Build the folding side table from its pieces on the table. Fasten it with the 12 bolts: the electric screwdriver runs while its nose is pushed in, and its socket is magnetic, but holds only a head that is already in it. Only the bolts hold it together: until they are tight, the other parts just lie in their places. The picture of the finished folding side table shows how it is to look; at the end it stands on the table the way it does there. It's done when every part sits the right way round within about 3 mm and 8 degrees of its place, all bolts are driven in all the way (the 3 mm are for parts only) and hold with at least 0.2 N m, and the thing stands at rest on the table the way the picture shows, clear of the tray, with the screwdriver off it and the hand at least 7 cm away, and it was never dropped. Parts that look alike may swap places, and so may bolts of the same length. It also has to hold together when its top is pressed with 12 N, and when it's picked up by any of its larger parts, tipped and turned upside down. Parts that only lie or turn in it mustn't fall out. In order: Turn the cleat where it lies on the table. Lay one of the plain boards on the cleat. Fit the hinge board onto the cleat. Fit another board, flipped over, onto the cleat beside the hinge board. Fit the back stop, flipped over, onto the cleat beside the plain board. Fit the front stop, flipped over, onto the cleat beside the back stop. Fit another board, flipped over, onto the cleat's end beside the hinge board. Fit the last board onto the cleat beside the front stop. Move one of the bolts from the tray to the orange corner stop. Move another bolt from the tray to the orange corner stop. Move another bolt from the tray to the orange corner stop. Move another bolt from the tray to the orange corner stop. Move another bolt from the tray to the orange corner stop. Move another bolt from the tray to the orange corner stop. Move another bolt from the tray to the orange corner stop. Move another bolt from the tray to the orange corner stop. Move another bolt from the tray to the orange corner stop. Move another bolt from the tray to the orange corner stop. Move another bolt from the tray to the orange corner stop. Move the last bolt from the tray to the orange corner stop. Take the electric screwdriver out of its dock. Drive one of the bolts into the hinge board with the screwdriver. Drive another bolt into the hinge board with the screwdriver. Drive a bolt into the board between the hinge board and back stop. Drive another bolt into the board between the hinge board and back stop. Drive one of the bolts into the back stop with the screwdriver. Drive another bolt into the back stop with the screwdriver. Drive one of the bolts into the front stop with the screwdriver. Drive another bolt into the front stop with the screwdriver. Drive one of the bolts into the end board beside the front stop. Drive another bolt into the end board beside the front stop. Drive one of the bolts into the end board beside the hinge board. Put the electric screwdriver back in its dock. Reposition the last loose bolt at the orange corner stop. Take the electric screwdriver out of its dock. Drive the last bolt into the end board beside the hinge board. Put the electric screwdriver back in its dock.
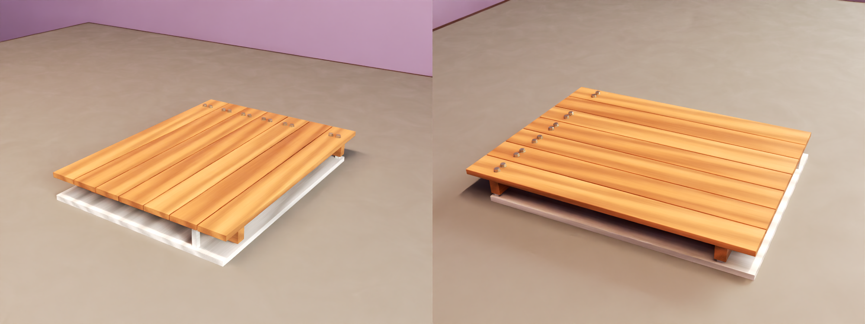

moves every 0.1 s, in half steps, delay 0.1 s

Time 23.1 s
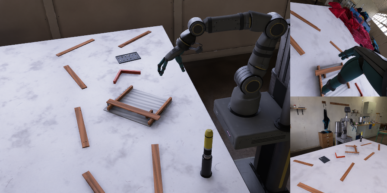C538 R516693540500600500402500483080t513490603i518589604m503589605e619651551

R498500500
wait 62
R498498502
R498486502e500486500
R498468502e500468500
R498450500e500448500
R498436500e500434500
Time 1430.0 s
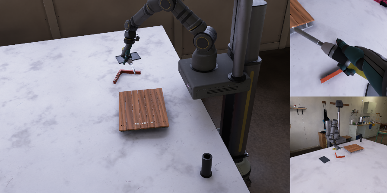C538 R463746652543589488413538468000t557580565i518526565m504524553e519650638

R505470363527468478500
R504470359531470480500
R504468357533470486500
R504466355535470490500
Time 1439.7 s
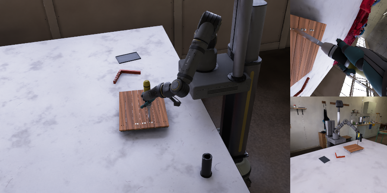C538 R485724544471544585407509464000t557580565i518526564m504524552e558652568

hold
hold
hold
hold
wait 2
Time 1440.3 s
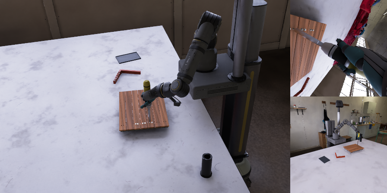C538 R485724544471544585407509464000t557580565i518526564m504524552e558652568

hold
hold
hold
R500500502
R500504502
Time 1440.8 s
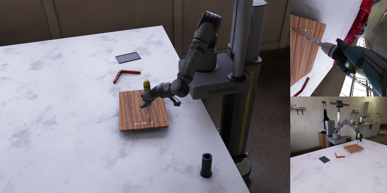C538 R485724544471544585407509464000t557580565i518526564m504524552e558652568

R498510502
R498512500
R498514500
R500514500
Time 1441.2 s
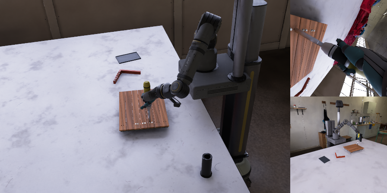C538 R485725544471544585407509464000t557580565i518526564m504524552e558653567

R500516500
R500510500
R500504502
hold
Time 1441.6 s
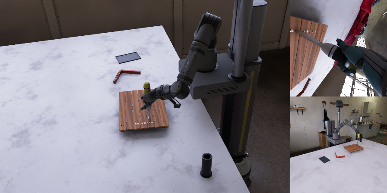C538 R485727544471545585407509464000t557580565i518526564m504523552e558654567

hold
R498506500
hold
R498504500
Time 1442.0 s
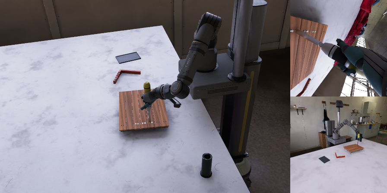C538 R485726544471545585407509464000t557580565i518526564m504523552e558654567

hold
R500504502
hold
hold
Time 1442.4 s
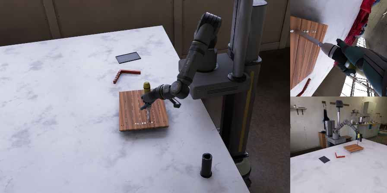C538 R485727544471545585407509464000t557580565i518526564m504523552e558654567

hold
hold
R500506500
hold
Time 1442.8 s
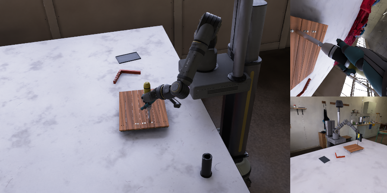C538 R485727544471545585407509464000t557580565i518526564m504523552e558654567

hold
hold
hold
hold
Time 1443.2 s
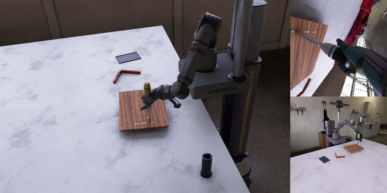C538 R485727544471545585407509464000t557580565i518526564m504524552e558654567

hold
hold
hold
hold
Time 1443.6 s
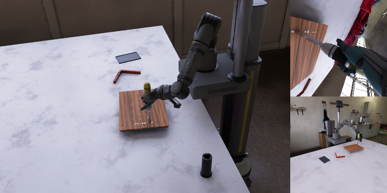C538 R485727544471545585407509464000t557580565i518526564m504524552e558654567

R498506502
hold
hold
hold
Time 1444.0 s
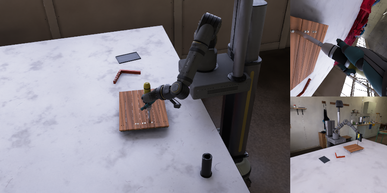C538 R485727544471545585407509464000t557580565i518526564m504524552e558654567

hold
hold
hold
hold
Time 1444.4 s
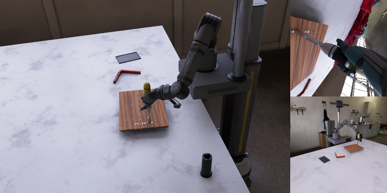C538 R485727544471545585407509464000t557580565i518526564m504524552e558654567

hold
hold
R500506500
hold
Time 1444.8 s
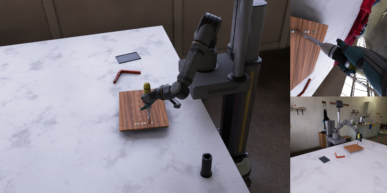C538 R485727544471545585407509464000t557580565i518526564m504524552e558654567

hold
hold
hold
hold
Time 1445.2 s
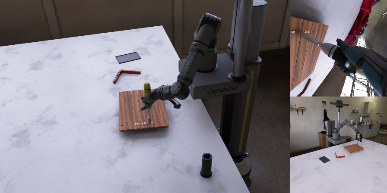C538 R485727544471545585407509464000t557580565i518526564m504524552e558654567

hold
hold
hold
hold
